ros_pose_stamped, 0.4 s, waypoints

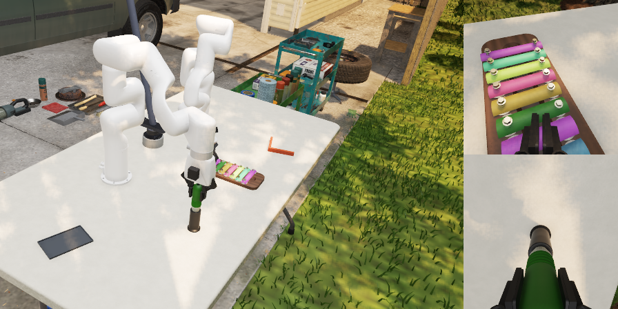R 492 -414 163, 0 0 -100, 100 4 0, 35. L 331 1 58, 78 -26 -57, -31 -95 1, 3. Camera 1058 -1475 1010, -35 80 -49, 88 46 12
right_pose: {position: {x: 0.4917, y: -0.4140, z: 0.1628}, orientation: {x: 0.693, y: 0.721, z: 0.001, w: 0.000}}
right_gripper: {position: 0.0355}
left_pose: {position: {x: 0.3309, y: 0.0013, z: 0.0584}, orientation: {x: 0.876, y: -0.136, z: 0.456, w: 0.075}}
left_gripper: {position: 0.0035}

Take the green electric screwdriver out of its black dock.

right_pose: {position: {x: 0.4917, y: -0.4141, z: 0.1723}, orientation: {x: 0.693, y: 0.721, z: 0.001, w: 0.001}}
right_gripper: {position: 0.0256}
left_gripper: {position: 0.0067}
